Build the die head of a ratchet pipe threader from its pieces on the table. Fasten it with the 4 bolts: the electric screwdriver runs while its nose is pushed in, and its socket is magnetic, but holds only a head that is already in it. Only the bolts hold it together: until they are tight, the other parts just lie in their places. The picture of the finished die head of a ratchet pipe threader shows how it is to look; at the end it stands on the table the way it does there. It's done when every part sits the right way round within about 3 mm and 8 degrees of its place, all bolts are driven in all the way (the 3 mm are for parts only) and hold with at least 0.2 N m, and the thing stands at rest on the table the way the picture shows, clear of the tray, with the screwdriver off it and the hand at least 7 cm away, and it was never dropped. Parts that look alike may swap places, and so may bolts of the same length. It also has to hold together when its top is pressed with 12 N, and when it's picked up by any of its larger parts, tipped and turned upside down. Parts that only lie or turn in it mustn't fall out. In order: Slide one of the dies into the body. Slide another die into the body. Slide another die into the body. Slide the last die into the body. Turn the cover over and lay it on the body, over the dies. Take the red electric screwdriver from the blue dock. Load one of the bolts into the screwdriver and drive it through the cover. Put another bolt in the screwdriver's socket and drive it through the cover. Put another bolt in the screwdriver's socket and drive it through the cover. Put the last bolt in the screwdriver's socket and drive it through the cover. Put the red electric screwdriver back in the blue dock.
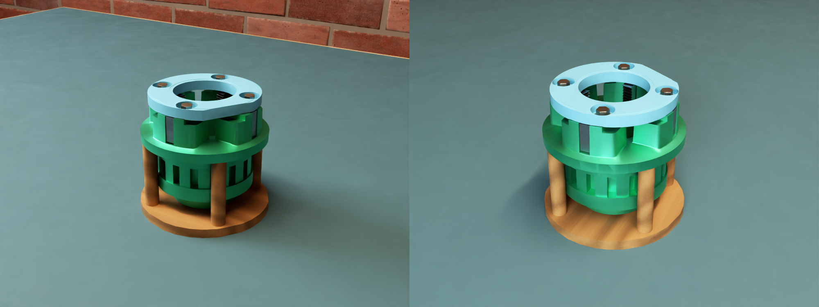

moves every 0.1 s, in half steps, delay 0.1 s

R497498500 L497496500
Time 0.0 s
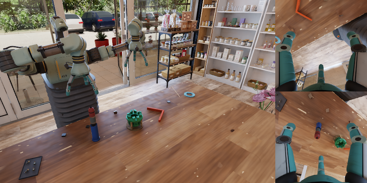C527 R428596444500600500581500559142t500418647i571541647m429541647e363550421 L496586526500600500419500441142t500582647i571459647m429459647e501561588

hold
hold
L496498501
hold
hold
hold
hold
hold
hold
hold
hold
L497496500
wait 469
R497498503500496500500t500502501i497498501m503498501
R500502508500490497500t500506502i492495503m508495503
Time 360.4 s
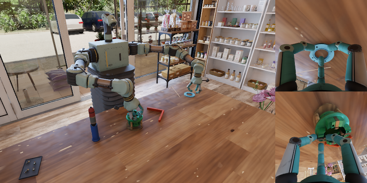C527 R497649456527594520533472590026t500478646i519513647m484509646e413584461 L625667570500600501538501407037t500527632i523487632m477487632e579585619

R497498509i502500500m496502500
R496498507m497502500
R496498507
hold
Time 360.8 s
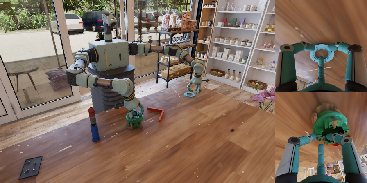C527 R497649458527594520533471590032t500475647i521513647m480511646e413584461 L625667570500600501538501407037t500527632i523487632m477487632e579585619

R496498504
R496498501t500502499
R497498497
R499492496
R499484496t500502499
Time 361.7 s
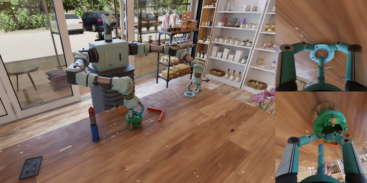C527 R497645457527594520533471590032t500476646i522513647m479512646e413582461 L625667570500600501538501407037t500527632i523487632m477487632e579585619

R496476504
Ri500499500
R497494500m499501501
hold
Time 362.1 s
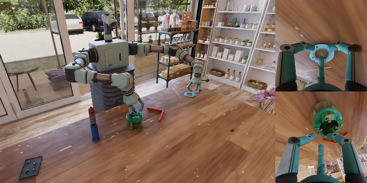C527 R497641458527594520533471590033t500475647i522513647m479512646e412579461 L625667570500600501538501407037t500527632i523487632m477487632e579585619

hold
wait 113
L497498500
L497500500
L496504501
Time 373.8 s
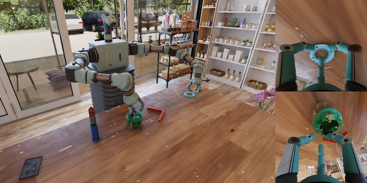C527 R497641457527594520533471590034t500475647i522512647m478513647e412579461 L625667570500600501538501407037t500527632i523487632m477487632e579585619

L496506501
L496508501
L494510500
L494510500
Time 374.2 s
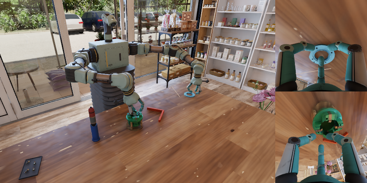C527 R497641457527594520533471590034t500475647i522512647m478513647e412579461 L624669570500600501538501407037t500527632i523487632m477487632e579586618

L496510501499500499500
L497508500
L497508500
L494508500
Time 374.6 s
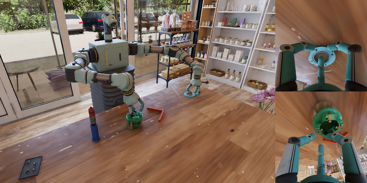C527 R497641457527594520533471590034t500475647i522512647m478513647e412579461 L624672570500600500538500407037t500527632i523487632m477487632e578587618

L496508501
L496508501
L499508501
L497508500
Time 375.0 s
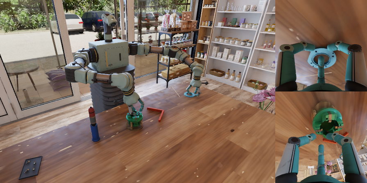C527 R497641457527594520533471590034t500475647i522512647m478513647e412579461 L624674570500600500538500407037t500527632i523487632m477487632e578589618

L497508500
L497508500
L497506500
L496496501m500500501
